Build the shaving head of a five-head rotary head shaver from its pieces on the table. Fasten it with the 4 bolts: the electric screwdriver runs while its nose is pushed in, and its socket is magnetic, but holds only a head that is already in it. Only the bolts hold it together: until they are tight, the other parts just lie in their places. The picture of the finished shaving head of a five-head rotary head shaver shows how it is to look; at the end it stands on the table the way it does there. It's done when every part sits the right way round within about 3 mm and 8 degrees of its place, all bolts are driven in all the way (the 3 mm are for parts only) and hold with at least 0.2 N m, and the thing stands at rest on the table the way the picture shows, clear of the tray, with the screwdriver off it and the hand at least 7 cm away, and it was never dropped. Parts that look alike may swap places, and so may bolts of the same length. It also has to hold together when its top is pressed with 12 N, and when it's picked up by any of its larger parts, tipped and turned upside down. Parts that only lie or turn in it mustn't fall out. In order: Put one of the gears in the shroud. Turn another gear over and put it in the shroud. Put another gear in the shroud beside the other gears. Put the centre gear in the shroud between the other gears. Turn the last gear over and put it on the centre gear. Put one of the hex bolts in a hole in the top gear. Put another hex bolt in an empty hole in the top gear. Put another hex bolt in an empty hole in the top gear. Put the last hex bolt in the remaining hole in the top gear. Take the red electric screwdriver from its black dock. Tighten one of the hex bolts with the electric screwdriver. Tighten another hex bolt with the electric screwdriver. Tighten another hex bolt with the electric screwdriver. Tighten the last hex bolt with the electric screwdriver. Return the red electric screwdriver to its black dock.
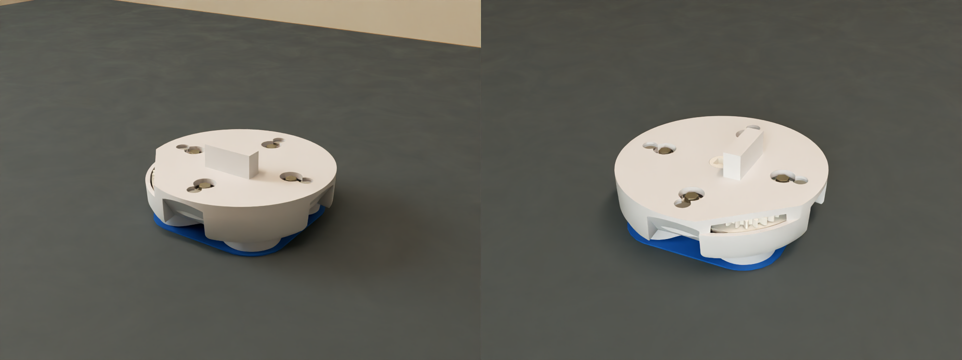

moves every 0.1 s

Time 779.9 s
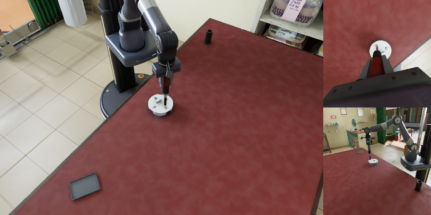C552 R505694432500600500408500461031e474612508

R502507499
R500504501
hold
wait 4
R499499501
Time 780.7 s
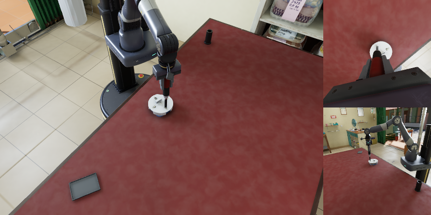C552 R505696432500600500408500461031e474612507

R499501501
R499504501
R499505501
R499505501
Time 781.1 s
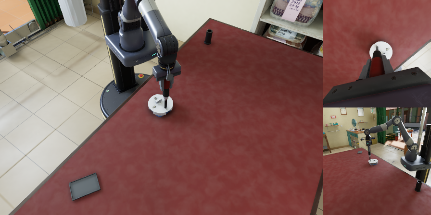C552 R505697432500600500408500461031e474613506

R500505500
hold
hold
R499504501
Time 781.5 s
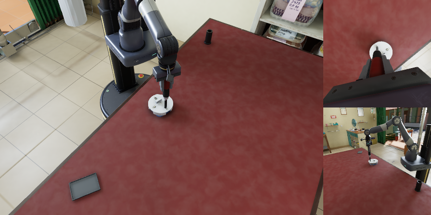C552 R505698432500600500408500460031e475613506

hold
hold
hold
R500504500
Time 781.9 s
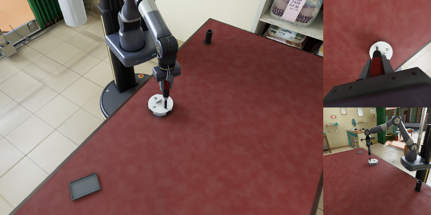C552 R505699432500600500408500461031e475613506

hold
R500503500500500500500
hold
R499504500
